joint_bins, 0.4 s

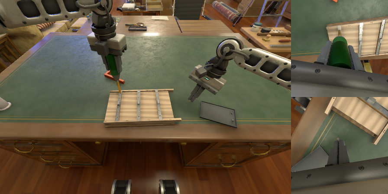R joints 66 50 -70 96 -87 86 -93, 433 -193 81, -14 30 -94, 70 70 12, 2. L joints 101 28 -98 83 -80 88 36, 500 120 182, -1 -1 -100, -31 -95 1, 37. Torso joints 356. Base. Head 0 50. Camera 117 0 465, 64 0 -77, 0 -100 0

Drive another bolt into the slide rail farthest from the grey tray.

121 102 129 123 141 100 187 0 128 127 128 128 128 128 129 0 128 128 128 128 128 128
